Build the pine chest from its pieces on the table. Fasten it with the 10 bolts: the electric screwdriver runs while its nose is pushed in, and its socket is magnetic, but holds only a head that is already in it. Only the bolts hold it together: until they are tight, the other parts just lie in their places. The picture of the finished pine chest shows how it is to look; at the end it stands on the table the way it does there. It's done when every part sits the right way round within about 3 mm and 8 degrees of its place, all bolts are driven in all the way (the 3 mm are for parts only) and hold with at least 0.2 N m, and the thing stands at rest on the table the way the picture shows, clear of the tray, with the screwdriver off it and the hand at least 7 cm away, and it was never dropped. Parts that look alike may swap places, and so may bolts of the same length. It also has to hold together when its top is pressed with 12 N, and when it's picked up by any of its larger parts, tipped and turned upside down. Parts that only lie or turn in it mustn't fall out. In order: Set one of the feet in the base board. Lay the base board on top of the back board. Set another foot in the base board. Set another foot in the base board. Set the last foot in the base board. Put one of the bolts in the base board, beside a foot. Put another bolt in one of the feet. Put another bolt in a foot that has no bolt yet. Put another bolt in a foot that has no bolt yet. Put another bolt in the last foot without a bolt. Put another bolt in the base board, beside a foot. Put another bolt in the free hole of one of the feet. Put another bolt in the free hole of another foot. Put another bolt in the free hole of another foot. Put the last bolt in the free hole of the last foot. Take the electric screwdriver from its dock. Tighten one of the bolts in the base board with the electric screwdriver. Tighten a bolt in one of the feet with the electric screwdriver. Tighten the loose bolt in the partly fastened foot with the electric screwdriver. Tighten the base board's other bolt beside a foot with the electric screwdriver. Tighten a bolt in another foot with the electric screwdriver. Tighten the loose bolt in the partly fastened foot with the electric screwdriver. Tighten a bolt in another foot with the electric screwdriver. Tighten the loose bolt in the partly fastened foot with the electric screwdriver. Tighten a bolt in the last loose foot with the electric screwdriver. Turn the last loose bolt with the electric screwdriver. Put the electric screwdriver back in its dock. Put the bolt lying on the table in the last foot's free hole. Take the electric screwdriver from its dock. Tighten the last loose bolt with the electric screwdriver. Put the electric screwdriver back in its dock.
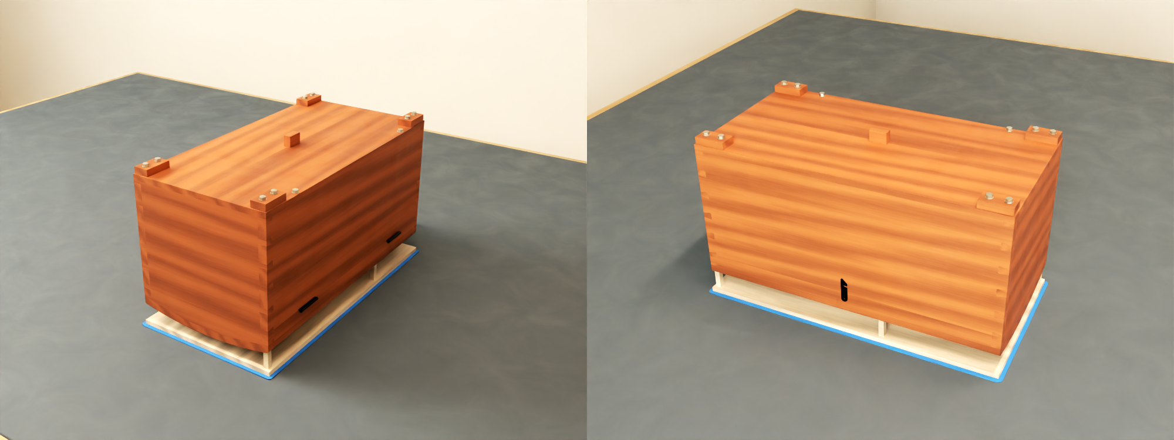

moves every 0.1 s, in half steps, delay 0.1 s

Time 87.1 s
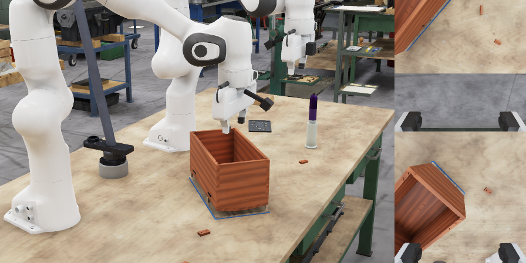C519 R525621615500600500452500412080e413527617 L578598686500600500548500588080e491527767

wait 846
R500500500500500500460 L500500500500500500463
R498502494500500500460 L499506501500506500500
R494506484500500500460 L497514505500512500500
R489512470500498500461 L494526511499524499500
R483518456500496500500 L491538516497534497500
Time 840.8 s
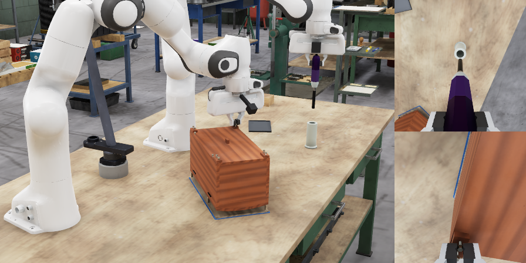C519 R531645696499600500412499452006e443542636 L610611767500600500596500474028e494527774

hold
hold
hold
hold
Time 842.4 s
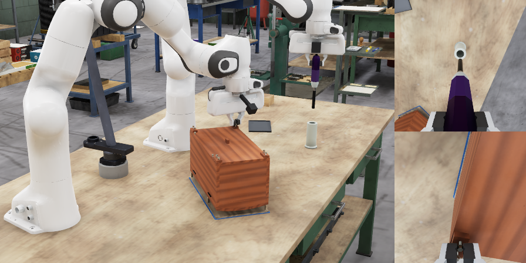C519 R531645696499600500412499452006e443542636 L610611767500600500596500474028e494527774

hold
hold
hold
hold
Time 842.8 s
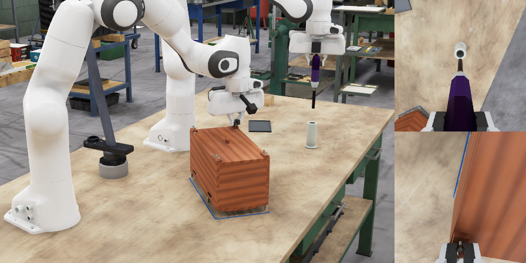C519 R531645696499600500412499452006e443542636 L610611767500600500596500474028e494527774

R499502499500500500514 L499498499
R499502499500500500505 L498494491
L494490481500502500500
L491484468500504500500
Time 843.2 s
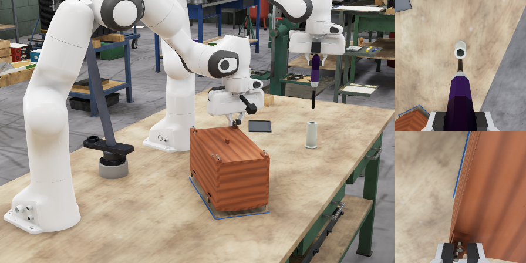C519 R531646696499600500412499452011e443542636 L609610766500600500596500473028e494526774

L484478455500506500500
L477472438500508500500
L471470422500510500500e471498486
R501498501 L464470411500512500500
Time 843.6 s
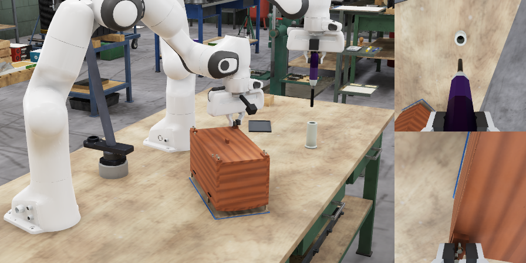C519 R531645696499600500412499452011e443542636 L604605753500600500595500468028e489526772

R500494500 L457472407500514500500
R500488497 L450474405500516500500
R498482491 L446476406500518500500
R494478481 L441476410500518500500
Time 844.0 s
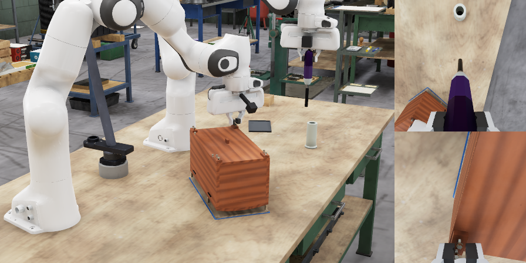C519 R531643695499600500412499452011e442541636 L594600733500600500590500457028e482526771

R486474467 L437478411500520500500
R479472449 L434480414499522501500
R473472436 L431482417499522501500
R466476420500502500500 L427482423500522500500
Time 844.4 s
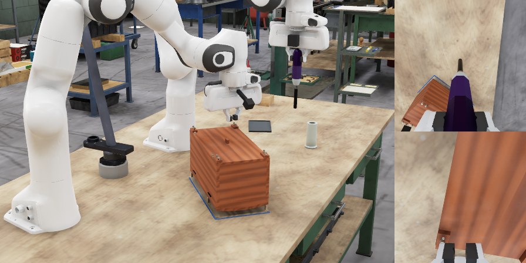C519 R527638686500600500412500452011e434536631 L580596715500600500583500444028e475526771

R461478409500504500500 L422484425500524500500
R459480400 L418486429500526500500
R456482400500504503500 L412488434500526503500e463506506
R456484397500506503500 L409488439499528501500
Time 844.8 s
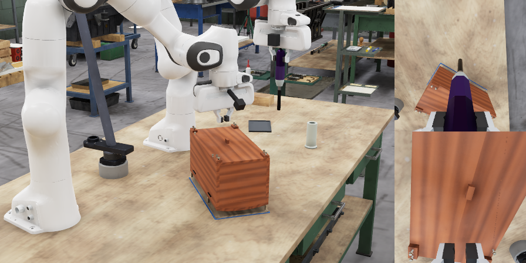C519 R518634666500600500411500454011e419529625 L562593700500600500571500430028e468527773

R458484396499506501500 L407490444500530500500
R459486397499506501500 L404492449500532500500
R459486397499506501500 L402494453500534500500
R458488396500508500500 L400494460499538501500
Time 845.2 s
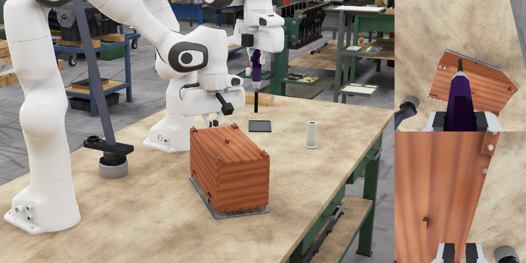C519 R509631644500600500409500458011e405526620 L542592689501600500553500415028e460529777

R457486394500510500500 L396496467501542501500
R456486397499510501500 L394498471501546501500
R458486398499510501500 L394502477500550500500e474512534
R456488397499512501500 L398508484499558501500
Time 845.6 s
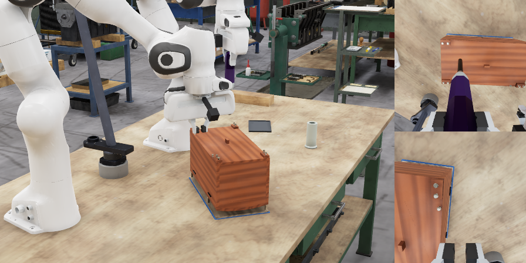C519 R500628622500600500407500464011e392526618 L520592683500600501521501402028e455532784

R457486394499514501500 L403512490499564501500
R457486394499514501500 L415518495501568501500
R458488396499514501500 L429522496501568501500e504504529
R458488396499518501500 L448524498501562501500
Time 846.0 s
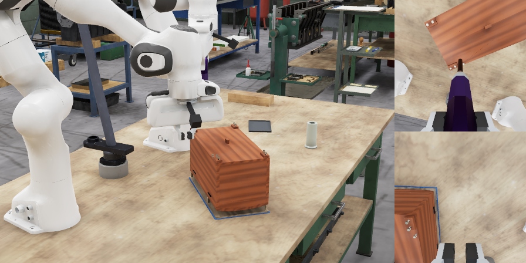C519 R491625600500600500404500473011e382527617 L502596682500600500472501404028e455533792

R458488396499520501500 L463520501499550501500
R458488396499522501500 L477518502499538501500
R458488396499524501500 L487514501500526500500
R457486394499526501500 L496510501501514499500
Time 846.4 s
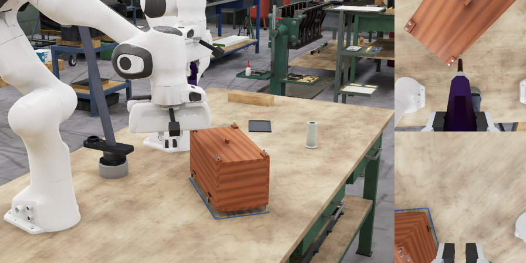C519 R481623579500600501401500489011e377528619 L496600682500600500444500417028e457533795

R458486396499528501500 L500504500500506500500
R462486403497528500500
R467490414499526501500 L500500500
R472490429499524501500
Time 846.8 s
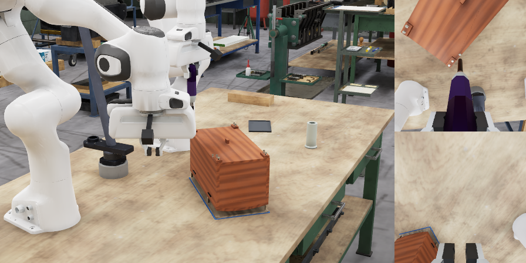C519 R473620559500600501400500508011e378528619 L496601682500600500442500418028e457533795

R478494445499520501500e506498492
R485494462497514500500
R492496475499508501500
hold
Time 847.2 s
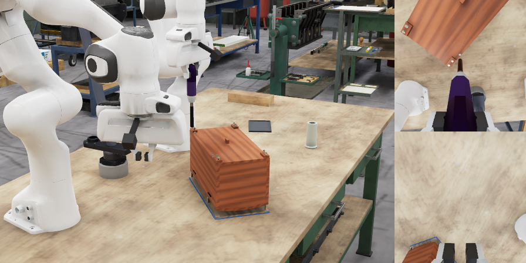C519 R469619550500600500402500519011e379528618 L496601682500600500442500418028e457533795

R499500496500502500500
hold
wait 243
L501500499
hold
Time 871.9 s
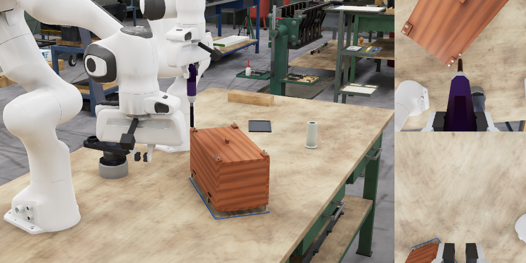C519 R469619550500600500402500520011e379528618 L496601682500600500442500418028e457533795

L506502498
L507504496
L509508495
L507508493
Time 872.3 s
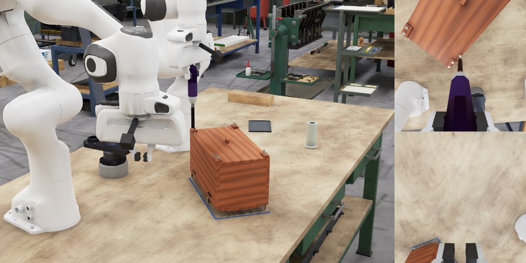C519 R469619550500600500402500520011e379528618 L497602681500600500442500418028e458532793

L506508495
L504506499
L503506500
L501504499
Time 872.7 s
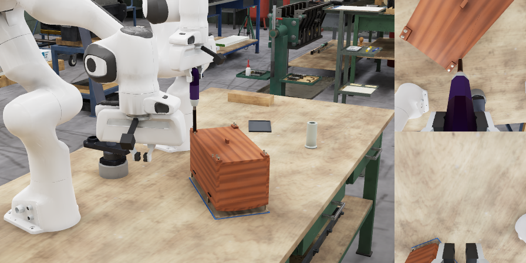C519 R469619550500600500402500520011e379528618 L498604680500600500442500418028e459532792

L500504500
L500502500
L500502500
hold
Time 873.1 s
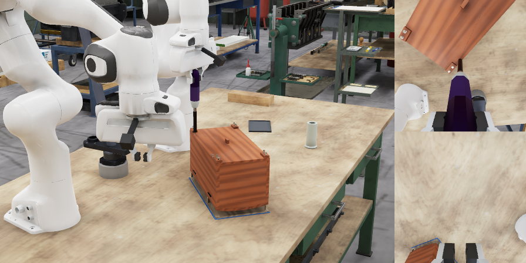C519 R469619550500600500402500520011e379528618 L498605680500600500442500418028e459532792

hold
hold
hold
hold
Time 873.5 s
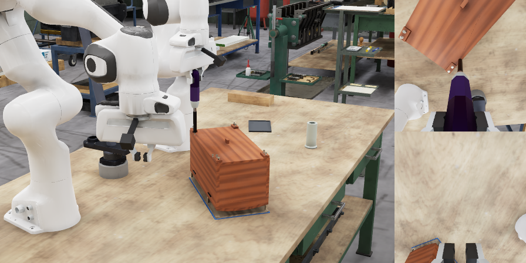C519 R469619550500600500402500520011e379528618 L498605680500600500442500418028e459532792

hold
hold
hold
hold
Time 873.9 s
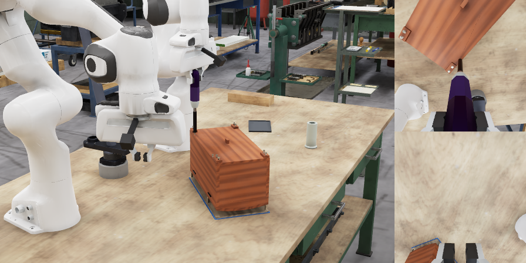C519 R469619550500600500402500520011e379528618 L498605680500600500442500418028e459532792

hold
hold
hold
hold
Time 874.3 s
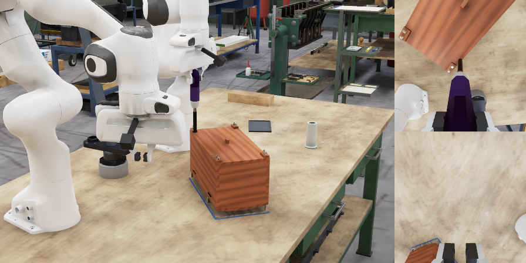C519 R469619550500600500402500520011e379528618 L498605680500600500442500418028e459532792

hold
L501502501
L500502503
L499502501
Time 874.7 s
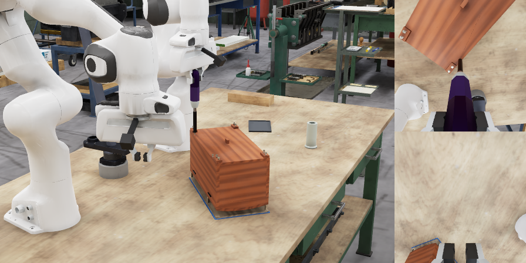C519 R469619550500600500402500520011e379528618 L498605680500600500442500418028e459532792

L496502498
L499502496
hold
L504502499
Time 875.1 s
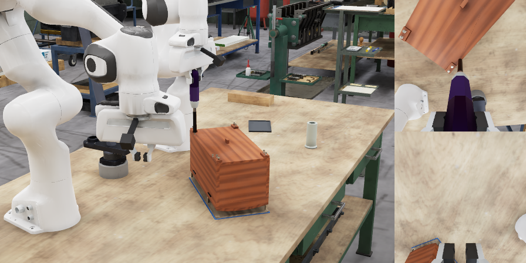C519 R469619550500600500402500520011e379528618 L498605680500600501442501418028e459531792

L503502500
hold
L499504501
L499506501
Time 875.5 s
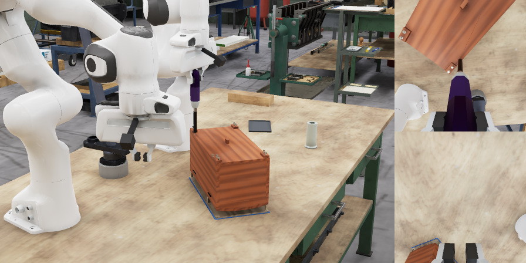C519 R469619550500600500402500520011e379528618 L498605680500600500442500418028e459532792

L500508500
L500510500
L500510500
L500510500
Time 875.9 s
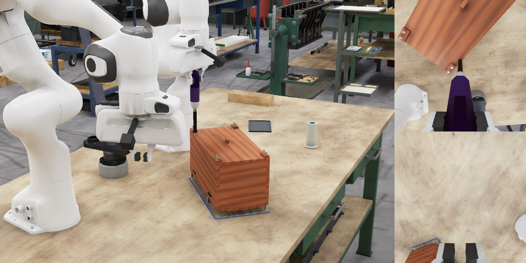C519 R469619550500600500402500520011e379528618 L498606680500600500442500418028e459531792

hold
L501510501
hold
hold
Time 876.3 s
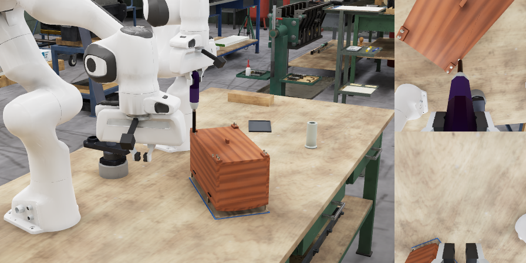C519 R469619550500600500402500520011e379528618 L498606680500600501442501418028e459531791

hold
hold
hold
L500510500
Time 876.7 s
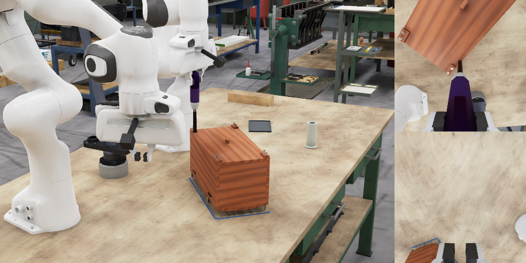C519 R469619550500600500402500520011e379528618 L498606680500600501442500418028e459531791

hold
hold
hold
L499508501
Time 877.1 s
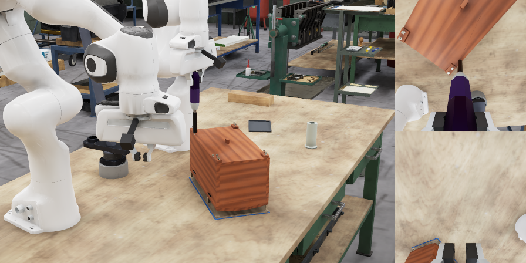C519 R469619550500600500402500520011e379528618 L498607680500600500442500418028e459531791

hold
hold
hold
L500508500
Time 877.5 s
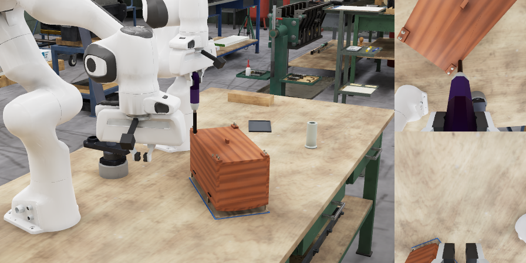C519 R469619550500600500402500520011e379528618 L498607680501600500442500418028e459531792

hold
hold
hold
hold
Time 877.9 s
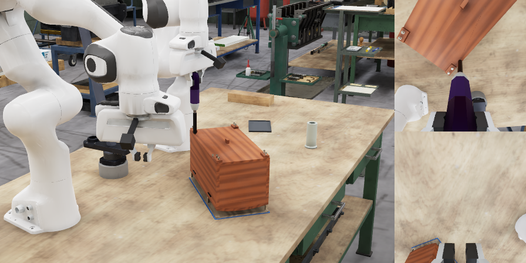C519 R469619550500600500402500520011e379528618 L498607680500600500442500418028e459531791

L500508500
hold
L499508501
L499508501
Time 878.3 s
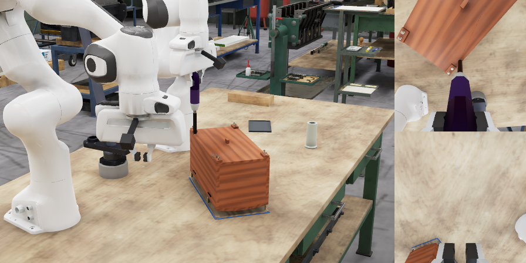C519 R469619550500600500402500520011e379528618 L498607680500600500442500418028e459531791

hold
L500508500
hold
hold
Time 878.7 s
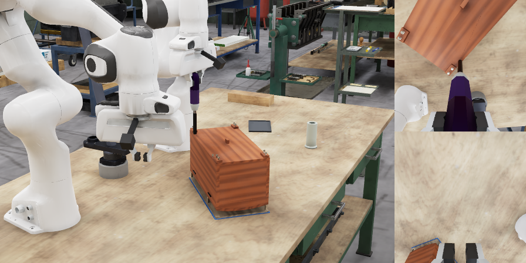C519 R469619550500600500402500520011e379528618 L498607680501600500442500418028e459531791

hold
hold
L500508500
hold
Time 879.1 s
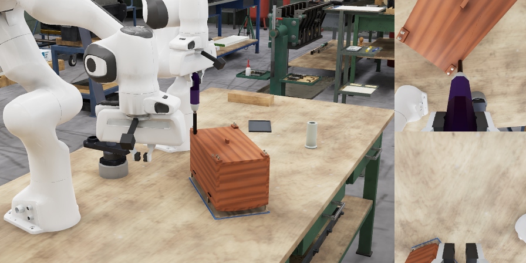C519 R469619550500600500402500520011e379528618 L498607680500600500442500418028e459531791

hold
hold
hold
hold
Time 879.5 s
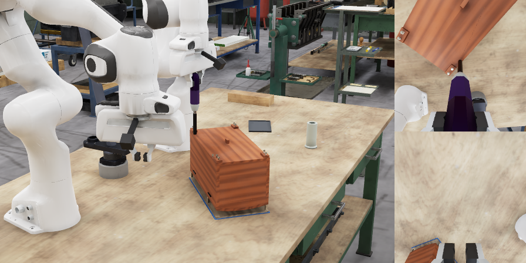C519 R469619550500600500402500520011e379528618 L498608680500600500442500418028e459531791

hold
hold
hold
hold
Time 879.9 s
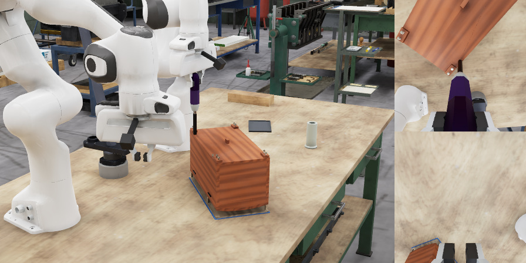C519 R469619550500600500402500520011e379528618 L498608680500600500442500418028e459531791

hold
hold
hold
hold
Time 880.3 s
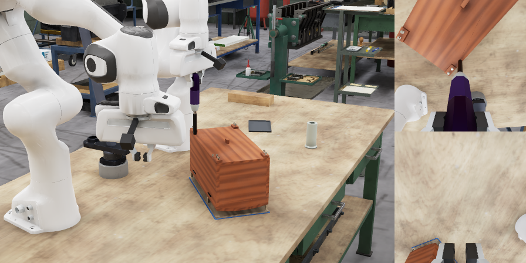C519 R469619550500600500402500520011e379528618 L498608680500600500442500418028e459531791

hold
hold
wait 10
L500502500
L500496500
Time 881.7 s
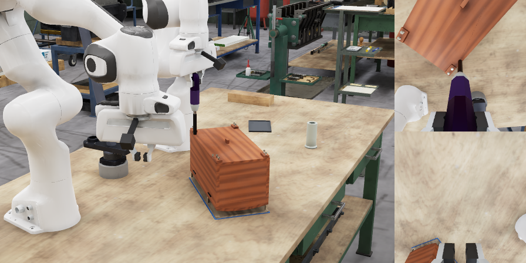C519 R469619550500600500402500520011e379528618 L498608680500600500442500418028e459531791

L500500500
L500510500
L500510500
L500508500
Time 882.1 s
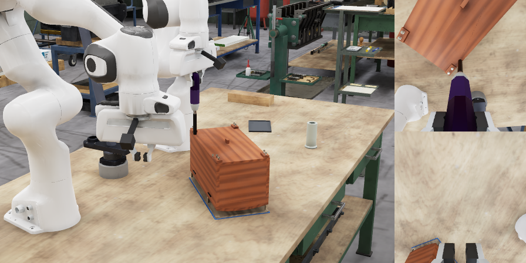C519 R469619550500600500402500520011e379528618 L498608680500600500442500418028e459531791

L500504500
L500502500
L500494500
L500486500
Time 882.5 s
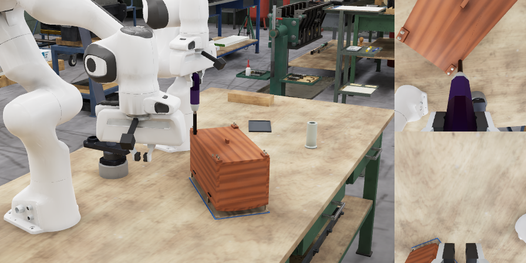C519 R469619550500600500402500520011e379528618 L498607680500600500442500418028e459531791

L500480503e490504504
L500472506
L496474514
L495482521
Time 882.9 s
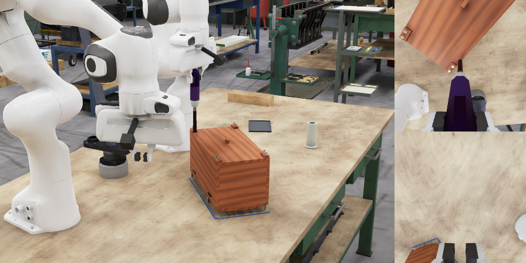C519 R469619550500600500402500520011e379528618 L498603681500600500442500418028e457532793

L491490526
L491494532501500501500
L491492532
L493492531
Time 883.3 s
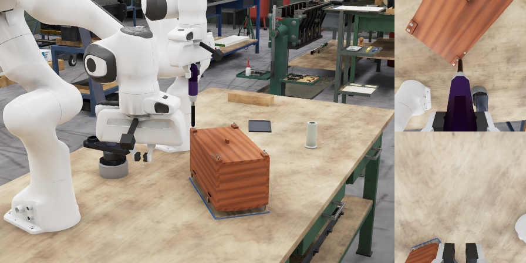C519 R469619550500600500402500520011e379528618 L497601687499600500442500418028e455535800

L493496525
L496498517
L498498510
hold
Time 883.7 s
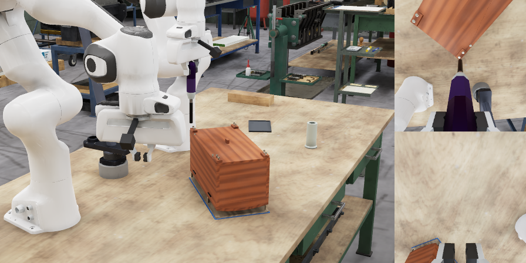C519 R469619550500600500402500520011e379528618 L495601692499600500442500418028e453538804

hold
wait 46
L501500499
L504502496
L507504493
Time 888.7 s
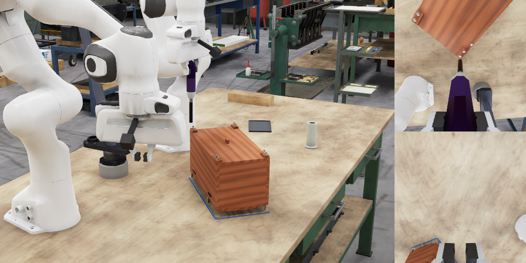C519 R469619550500600500402500520011e379528618 L496601692499600500442500418028e453537803

L509506495
L506506498
L503506497
L501504499
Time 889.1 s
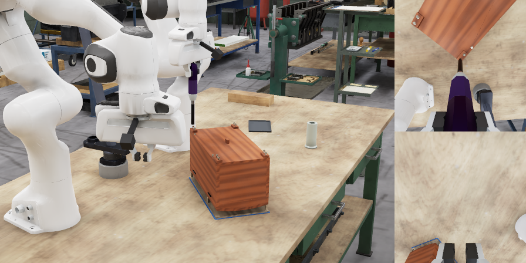C519 R469619550500600500402500520011e379528618 L497602691499600500442500418028e454536802

L500504500
L500504500
hold
hold
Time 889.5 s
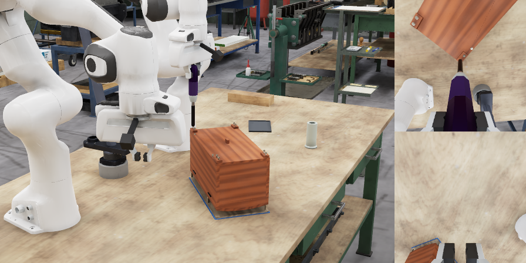C519 R469619550500600500402500520011e379528618 L497603691499600500442500418028e454536802

L500502500
hold
hold
hold
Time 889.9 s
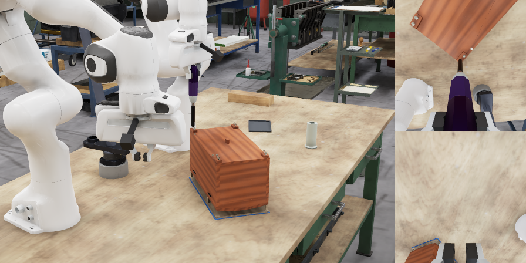C519 R469619550500600500402500520011e379528618 L497604691499600500442500418028e454536802

L500498500
hold
hold
hold
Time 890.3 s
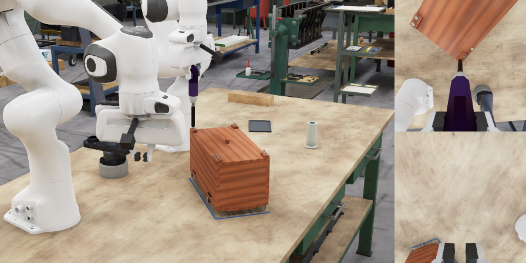C519 R469619550500600500402500520011e379528618 L497604691499600500442500418028e454536802

hold
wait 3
L500500500
L500502500
L500506500
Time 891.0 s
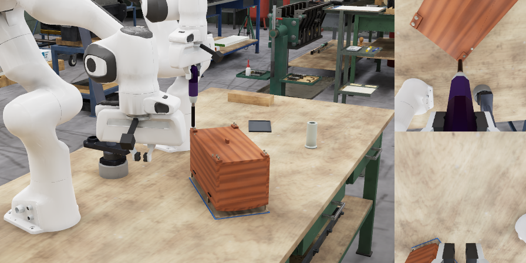C519 R469619550500600500402500520011e379528618 L497604691499600500442500418028e454536802

L500508500
L500510500
L500510500
hold
